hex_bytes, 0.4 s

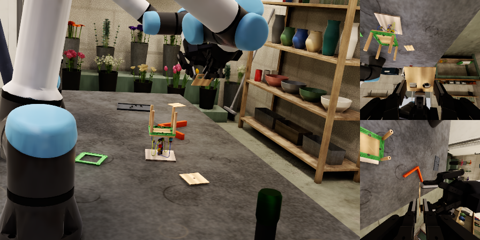R 103 181 1250, -22 67 71, -20 -74 64, 12. L 89 198 1298, 21 56 -81, 96 3 27, 54. Camera 439, 3 26 97, 100 -10 0

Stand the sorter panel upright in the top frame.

80080389D7F97FB7FBD9380080080080080080067C
